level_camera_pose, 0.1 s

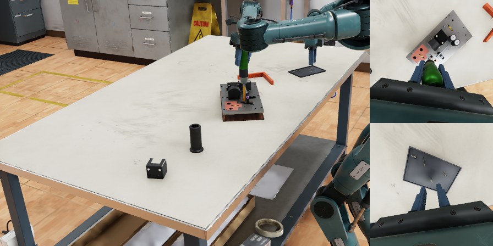R 548 718 2142, 0 100 1, 51 0 86, 26. L 179 564 1737, -13 97 22, 85 -1 53, 34. Base. Camera 776, -3 42 91, 100 7 0
R637680785500600501551500586026 L545641684487597522585499553034 B500500500

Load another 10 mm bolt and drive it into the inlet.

L545641684487597522585499553000
